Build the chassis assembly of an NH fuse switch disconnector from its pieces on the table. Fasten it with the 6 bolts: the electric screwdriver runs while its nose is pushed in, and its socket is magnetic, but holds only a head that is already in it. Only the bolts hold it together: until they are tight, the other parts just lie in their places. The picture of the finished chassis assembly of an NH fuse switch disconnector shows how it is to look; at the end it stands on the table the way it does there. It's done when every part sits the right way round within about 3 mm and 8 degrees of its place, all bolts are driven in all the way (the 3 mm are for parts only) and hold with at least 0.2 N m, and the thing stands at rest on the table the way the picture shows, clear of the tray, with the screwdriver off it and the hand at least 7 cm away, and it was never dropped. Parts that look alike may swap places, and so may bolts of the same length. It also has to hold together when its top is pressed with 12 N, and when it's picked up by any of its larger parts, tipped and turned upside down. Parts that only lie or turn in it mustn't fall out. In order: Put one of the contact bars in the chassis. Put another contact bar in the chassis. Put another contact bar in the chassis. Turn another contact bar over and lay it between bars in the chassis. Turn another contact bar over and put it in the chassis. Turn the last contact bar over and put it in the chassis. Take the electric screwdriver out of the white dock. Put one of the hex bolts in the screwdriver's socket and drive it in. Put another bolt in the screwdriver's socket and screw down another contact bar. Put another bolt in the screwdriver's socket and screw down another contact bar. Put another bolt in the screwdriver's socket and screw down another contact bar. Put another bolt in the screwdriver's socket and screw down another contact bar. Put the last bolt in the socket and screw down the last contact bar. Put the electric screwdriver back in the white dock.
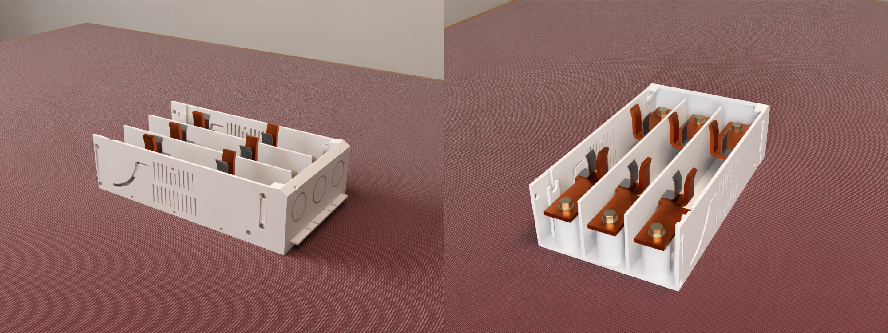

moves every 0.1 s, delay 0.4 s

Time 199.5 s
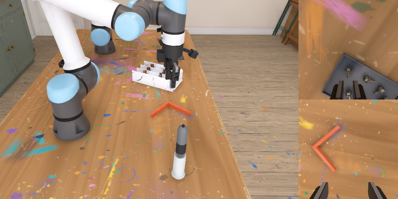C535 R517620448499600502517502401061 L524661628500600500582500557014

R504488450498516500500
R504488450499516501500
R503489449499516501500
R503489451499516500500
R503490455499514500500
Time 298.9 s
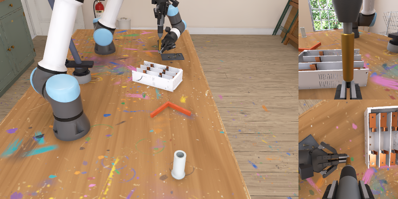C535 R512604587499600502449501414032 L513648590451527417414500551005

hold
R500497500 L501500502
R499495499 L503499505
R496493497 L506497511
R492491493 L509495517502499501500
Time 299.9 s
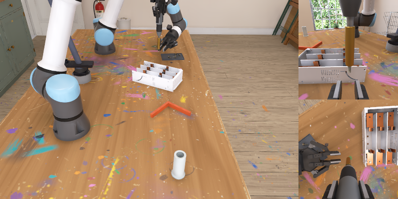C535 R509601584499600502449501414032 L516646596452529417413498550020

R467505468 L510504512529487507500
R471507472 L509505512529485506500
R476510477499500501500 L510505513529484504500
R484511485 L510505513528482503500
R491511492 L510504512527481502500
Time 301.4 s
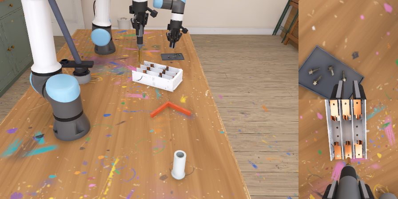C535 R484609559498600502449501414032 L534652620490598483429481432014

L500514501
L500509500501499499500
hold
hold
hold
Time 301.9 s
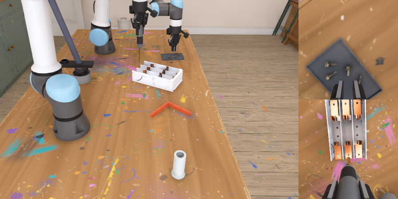C535 R484609559499600502449501414032 L536660623500600500444499417014

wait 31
R500501500
R500505500
R500510500
R500513500
R500512500
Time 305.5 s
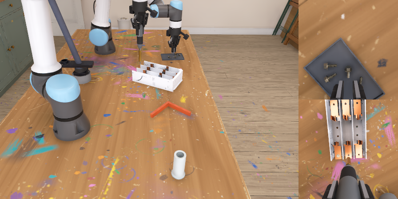C535 R484609559498600502449501414032 L536661623500600500445500417014

R501508500
R500504500
R500501500
hold
hold
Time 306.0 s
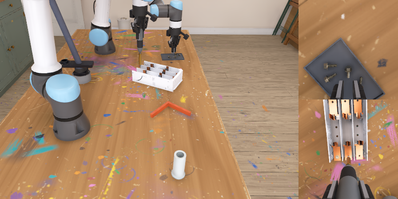C535 R484615559498600501449500414032 L536661623500600500445500417014

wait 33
R500500500
R500502499
R500502499
R500502500
R500502500
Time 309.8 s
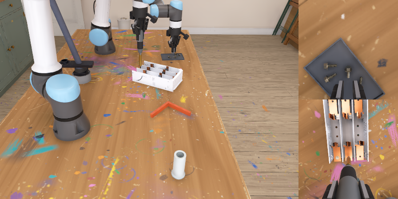C535 R484616559498600502449501414032 L536661623500600500445500417014

R500503500
R500502500
R500502500
R500503500
R500503500
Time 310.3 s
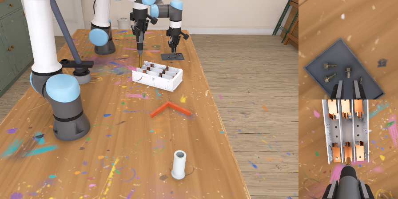C535 R484618559499600502449501414032 L536661623500600500445500417014

hold
R500500500
hold
hold
hold
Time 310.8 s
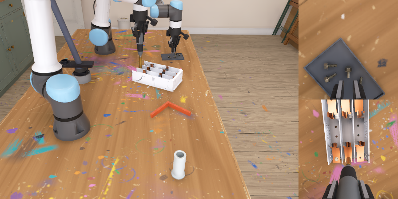C535 R484620559498600502449500414032 L536661623500600500445500417014

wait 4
R500502500
R500505500
R500506500
R500506500
R500505500
R499505500
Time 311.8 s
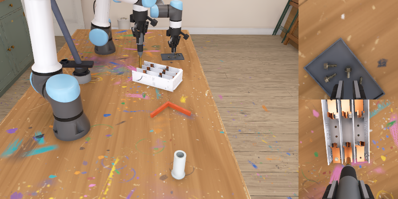C535 R484620559498600502449501414032 L536661623500600500445500417014

hold
R500505500
R500506500
hold
hold
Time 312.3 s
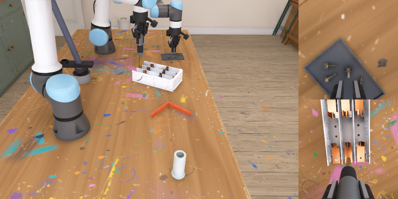C535 R484621559498600501449500414032 L536661623500600500445500417014

R500506499
hold
hold
R499506500
hold
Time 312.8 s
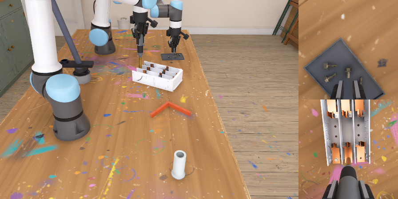C535 R484622559498600501449500414032 L536661623500600500445500417014

R500506500
hold
hold
R500506499
hold
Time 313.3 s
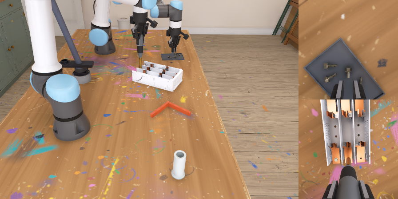C535 R484622559498600501449500414032 L536661623500600500445500417014

R500506500
hold
hold
hold
R499506499
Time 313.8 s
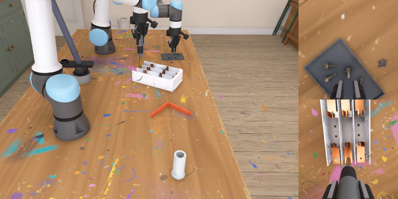C535 R484622559498600502449500414032 L536661623500600500445500417014

hold
R500506500
R500506500
hold
hold
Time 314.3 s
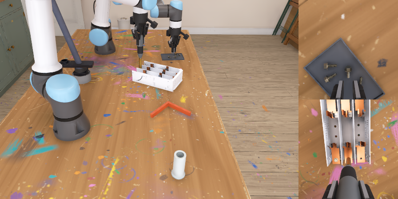C535 R484623559498600501449500414032 L536661623500600500445500417014

R500506499
hold
hold
hold
hold
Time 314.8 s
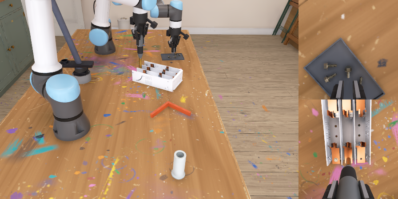C535 R484623559499600502449501414032 L536661623500600500445500417014

hold
hold
hold
hold
hold
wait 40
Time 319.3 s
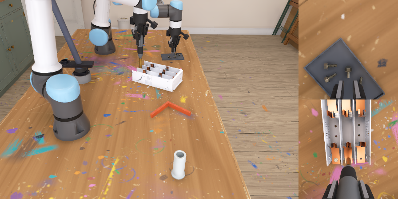C535 R484623559498600502449501414032 L536661623500600500445500417014

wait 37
L500502500
R499505499 L499505500500501500500
R499503499 L499511500
R500501500 L500516500500501500500
R500497500 L500517500
R500493499 L500514500
R500487499 L500509500
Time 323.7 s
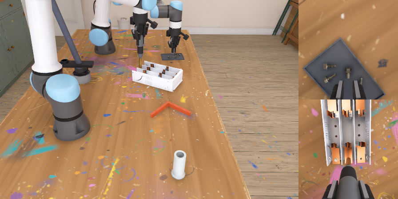C535 R484623559499600502449501414032 L536662623500600500444500417014

R500479500 L500505500
R500476501 L500502500
R500477500 L500501500500500500486
R500482500 L500500500
R500488500
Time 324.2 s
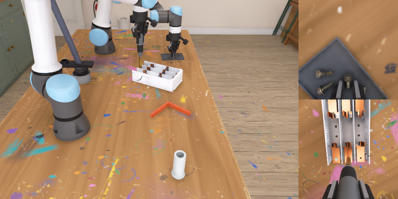C535 R484620559498600502449501414032 L536670623500600500443500418014

R500495500
hold
R500499500
hold
hold
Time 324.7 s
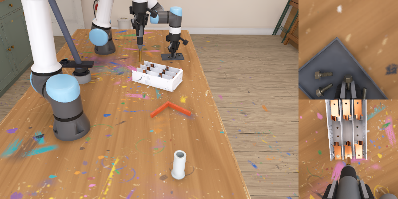C535 R484610559498600502449501414032 L536670623500600500443500418005

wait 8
R501499501 L500499500
R503497503 L500496500
R506495506 L500492500
R512492512 L499484500499501501500
R519488518 L498478498497504502500
R525484524 L497477495493508503500
R528482528 L495480492489513505500
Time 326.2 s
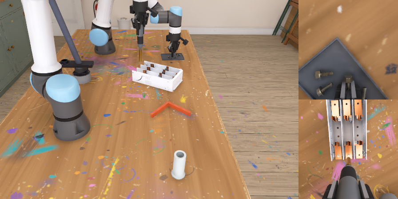C535 R485609559498600502449501414032 L536669623500600500443500418004

R531481531 L493484490485518507500
R531481531 L491489487481522507500
R529485528 L490492486478523506500
R526489525 L489493486476523505500
R520495519 L490493486475522504500
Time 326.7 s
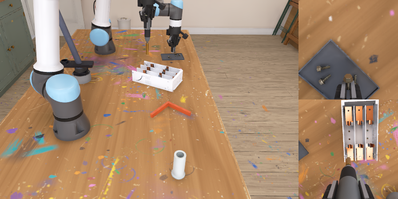C535 R496602570498600501449500414032 L535659621496600491434491426004

R513499513 L490492486474522502500
R507502507 L490492486473521500500
R502502503 L490492486471520499500
L489492486471518498500
L490492486471516496500
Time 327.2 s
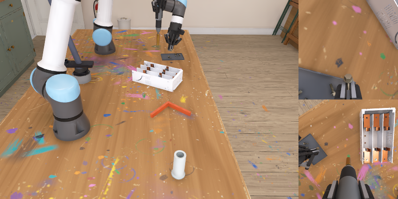C535 R510595585498600501449500414032 L529654614477588459413463469004

L490492486470515495500
L490492486469514494500
L490493486470511493500
L489495485472509494500
L488498482478506495500
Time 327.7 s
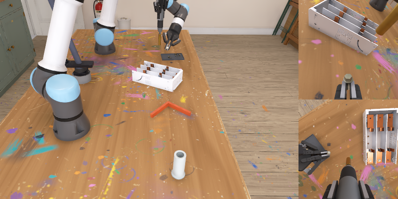C535 R512596587498600502449501414032 L524649606461562432409465521004

L487501480485504497500
L488503481492502499500
L489504483
L492503488
L496502493
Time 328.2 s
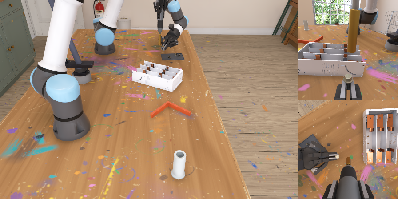C535 R512596586498600502449501414032 L517646597452530418413495549005

L499501497500500499500
hold
hold
hold
hold
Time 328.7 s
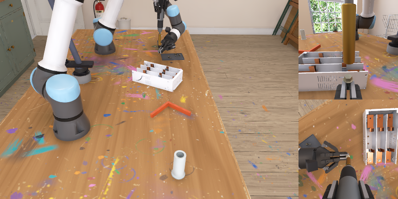C535 R512596586498600502449501414032 L513648589450524417414500551004

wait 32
R501500500
R501502500
R500505500
R500509499
R500510499
R500508500
R500504500
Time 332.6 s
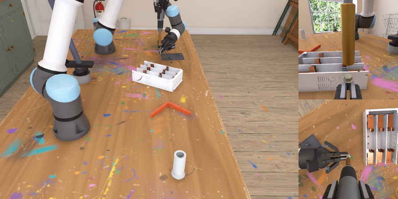C535 R512597586498600502449501414032 L513648589451524417414500551005

hold
R500500500
hold
hold
hold
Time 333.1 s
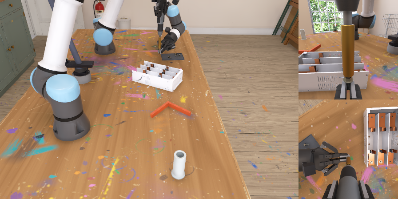C535 R512601586498600502449501414032 L513648589451524417414500551005

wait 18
R500501500
R500502500
R500502500
R500502500
hold
hold
hold
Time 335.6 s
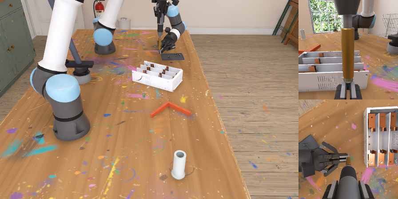C535 R512602586498600502449501414032 L513648589451524417414500551004

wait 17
R500502500
R500504500
R500506501
R500507500
R500507500
hold
hold
hold
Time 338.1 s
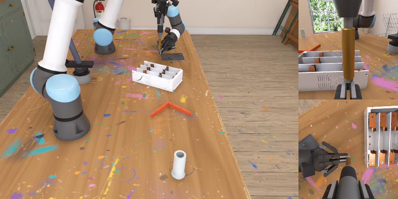C535 R512603587498600502449501414032 L513648589451525417414500551004

R500502499500500501500
hold
hold
hold
hold
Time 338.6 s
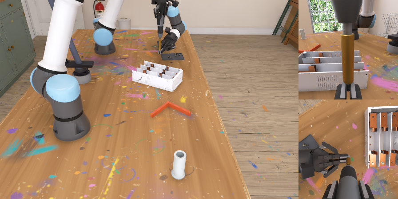C535 R512604587499600502449501414032 L513648589450525417414500551004

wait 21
L500499500499500500514
R500501500
R500500500
R500498500
R500497500
R500496500 L501500502
R500495500 L502499505
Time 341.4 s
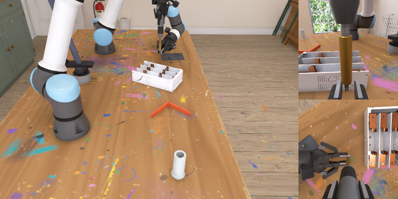C535 R512605586498600502449501414032 L513648589451524416414500551019

R502493496 L506497511
R505490490 L510495517501500498500
R510491481 L512496520501501492500
R515494471 L512497520501503486494
R520499462 L510499517502505478500
